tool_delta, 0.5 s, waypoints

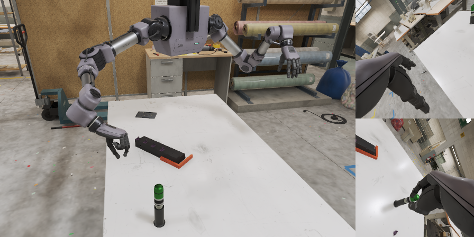R -207 558 790, 21 94 -28, 96 -15 23, 3, tips 15 33 124, 22 59 125, 5 43 74, -11 40 66, -27 38 59. L 587 371 1311, 0 100 0, -15 0 99, 96, tips 15 12 123, 26 -105 124, 5 -106 125, -16 -106 122, -40 -102 103. Base. Camera 831, 1 45 89, 100 -2 0

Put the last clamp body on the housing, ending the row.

R500499500500500500501t500500500i500500500m500500500r500500499l500500499 L501500501500500499500 B484423559
